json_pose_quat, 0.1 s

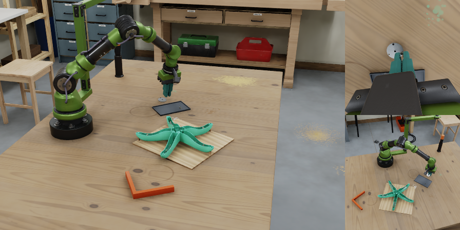R 297 378 38, -17 17 -97, 71 71 0, 6. Camera 788 -1380 809, -23 87 -44, 97 25 -1
{"arm": {"position": [0.297, 0.378, 0.038], "rotation": [0.115, -0.380, -0.917, -0.048], "gripper": 0.006}}

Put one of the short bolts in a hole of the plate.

{"arm": {"position": [0.299, 0.375, 0.026], "gripper": 0.000}}
